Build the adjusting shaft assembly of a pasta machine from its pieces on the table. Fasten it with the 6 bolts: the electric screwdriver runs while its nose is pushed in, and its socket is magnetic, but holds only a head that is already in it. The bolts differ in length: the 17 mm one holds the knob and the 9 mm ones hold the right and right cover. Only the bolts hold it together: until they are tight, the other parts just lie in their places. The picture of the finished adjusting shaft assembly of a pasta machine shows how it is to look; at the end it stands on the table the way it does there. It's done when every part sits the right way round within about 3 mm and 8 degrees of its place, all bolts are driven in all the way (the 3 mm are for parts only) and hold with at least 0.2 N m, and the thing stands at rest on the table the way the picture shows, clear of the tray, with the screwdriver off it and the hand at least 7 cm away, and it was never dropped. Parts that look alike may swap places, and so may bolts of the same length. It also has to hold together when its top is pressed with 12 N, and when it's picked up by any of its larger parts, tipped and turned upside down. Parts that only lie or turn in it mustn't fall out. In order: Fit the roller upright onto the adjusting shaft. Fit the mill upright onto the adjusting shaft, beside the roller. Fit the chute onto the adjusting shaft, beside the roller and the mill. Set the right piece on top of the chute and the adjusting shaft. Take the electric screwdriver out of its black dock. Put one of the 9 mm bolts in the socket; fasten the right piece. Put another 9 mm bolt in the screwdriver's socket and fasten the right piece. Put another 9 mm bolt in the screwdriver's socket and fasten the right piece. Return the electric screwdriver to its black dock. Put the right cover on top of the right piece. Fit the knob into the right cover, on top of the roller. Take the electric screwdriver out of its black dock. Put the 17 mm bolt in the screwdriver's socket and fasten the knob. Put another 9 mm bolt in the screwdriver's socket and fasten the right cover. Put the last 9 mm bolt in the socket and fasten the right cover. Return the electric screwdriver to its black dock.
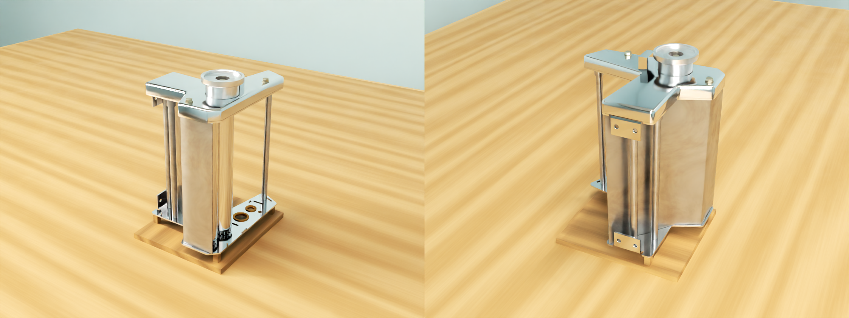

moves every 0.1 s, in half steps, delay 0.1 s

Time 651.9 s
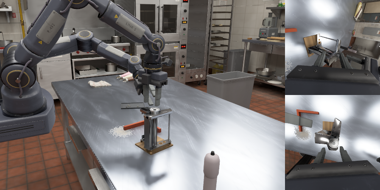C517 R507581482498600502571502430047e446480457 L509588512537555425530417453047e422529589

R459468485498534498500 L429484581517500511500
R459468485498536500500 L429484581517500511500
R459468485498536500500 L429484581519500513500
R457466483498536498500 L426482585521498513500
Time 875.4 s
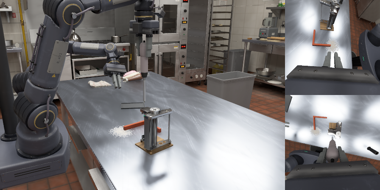C517 R501537487500600501571500430035e443495438 L467586560519574436416479451010e378540609

R506526466 L456478555529486520500
R501530482 L456476557529486520500
R499526492 L456474559529486518500
R498512498 L454472561531484518500
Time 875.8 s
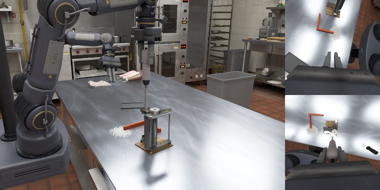C517 R503543480500600500572500430035e441495433 L458582572513588455425479438010e372526602

L452470563531484516500e476456466
L450470565531484516500
L446468568533484514500
L445464570533484514500
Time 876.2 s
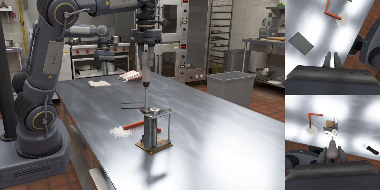C517 R503544480500600500572500430035e441495432 L448576586507597477434487426010e366516594

L443462570531484512500
L443462570527484510500
L456470555520490507500
L476484528
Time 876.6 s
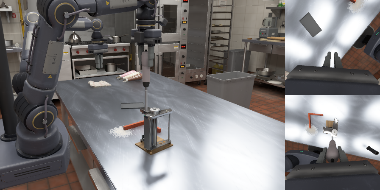C517 R503544480500600500572500430035e441495432 L437568600501600497444499417010e360508585

L493496509504498502500
L498500498
hold
hold
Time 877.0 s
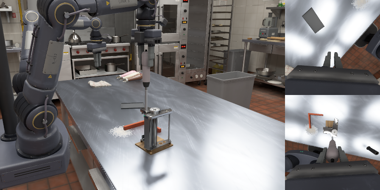C517 R503544480500600500572500430035e441495432 L435567602500600500445501416010e359506583

hold
hold
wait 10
R498500498
R498502498
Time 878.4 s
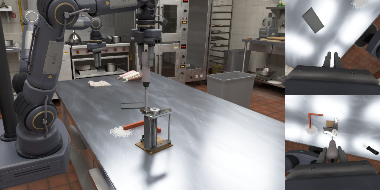C517 R503544480500600500572500430035e441495432 L435567602500600500445500416010e359506583

R498502498
R500500498
R500500498
hold
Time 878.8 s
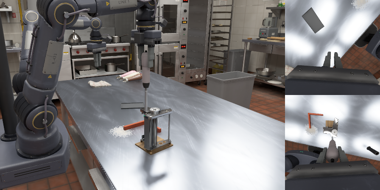C517 R503545480500600500572500430035e441495432 L435567602500600500445501416010e359506583

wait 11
R498498498
R496500498
hold
R498500498
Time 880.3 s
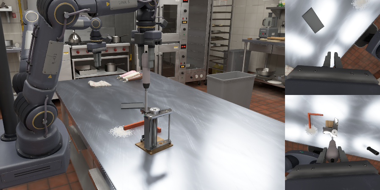C517 R503545480500600500572500430035e441495432 L435567602500600500445500416010e359506583

R500500500
hold
R498500500
R496500498
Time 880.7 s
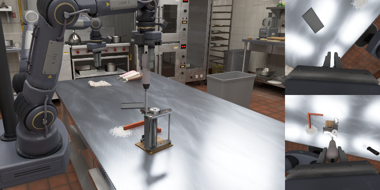C517 R503546481500600500572500430035e441495432 L435567602500600500445501416010e359506583

hold
R496500494
R500500496
R502500496
